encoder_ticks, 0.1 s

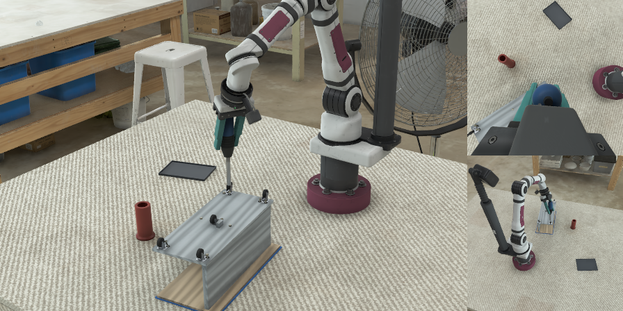R joints 5 15 100 -49 90 95, 327 -117 257, -18 -36 -92, -88 47 -1, 33. Camera 1475 824 887, -71 -57 -41, -61 79 -3
2100,2219,3189,1490,3070,3128,33

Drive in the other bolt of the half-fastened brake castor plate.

2106,2214,3203,1502,3047,3137,23
